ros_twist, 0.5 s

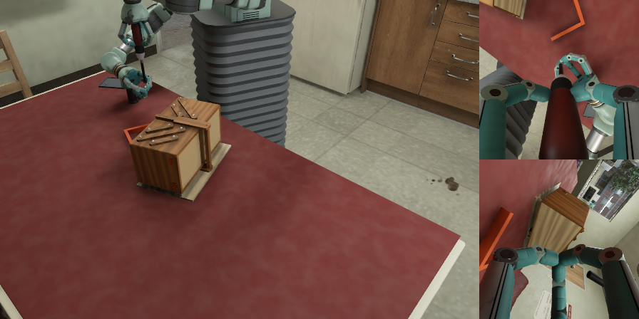R 467 163 128, -39 90 -19, -8 18 98, 0, tips 0 -8 131, 7 3 131, -7 4 131. L 460 156 310, 0 2 -100, 99 15 1, 25, tips 0 22 132, 18 -9 131, -17 -8 131. Base. Camera 634 1547 835, -29 -74 -61, -93 37 -1

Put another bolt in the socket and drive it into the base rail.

right_twist: {linear: {x: 0.000, y: 0.000, z: 0.000}, angular: {x: 0.00, y: 0.00, z: 0.00}}
right_gripper: {position: 0.000}
right_thumb: {thumb_x: 0.000, thumb_y: 0.000, thumb_z: 0.000}
right_index: {index_x: 0.000, index_y: 0.000, index_z: 0.000}
right_middle: {middle_x: 0.000, middle_y: 0.000, middle_z: 0.000}
left_twist: {linear: {x: 0.003, y: 0.005, z: -0.023}, angular: {x: 0.00, y: 0.00, z: -0.08}}
left_gripper: {position: 0.010}
left_thumb: {thumb_x: 0.000, thumb_y: 0.000, thumb_z: 0.000}
left_index: {index_x: 0.000, index_y: 0.000, index_z: 0.000}
left_middle: {middle_x: 0.000, middle_y: 0.000, middle_z: 0.000}
cmd_vel: {linear: {x: 0.000, y: 0.000}, angular: {z: 0.000}}
